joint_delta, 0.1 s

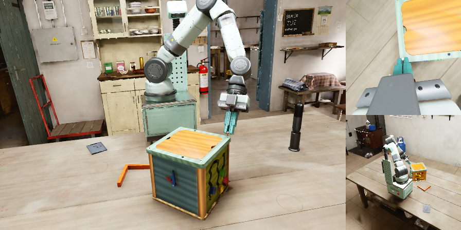R joints -67 40 -38 117 -23 24 99, 432 151 215, 41 -35 -84, -65 -76 0, 6. Camera 1130 -139 536, -94 14 -33, 16 98 -6

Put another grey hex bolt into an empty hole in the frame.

R501501501498501501499514
